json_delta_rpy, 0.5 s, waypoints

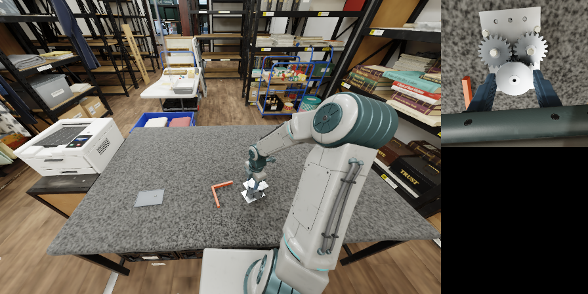R 462 3 126, 0 -1 -100, -89 -46 1, 49. Base. Camera 8 153 764, 75 2 -66, 3 -100 0

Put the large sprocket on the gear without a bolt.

{"arm": {"position": {"x": 0.0, "y": 0.1, "z": -3.6}, "grip": 0.35}}
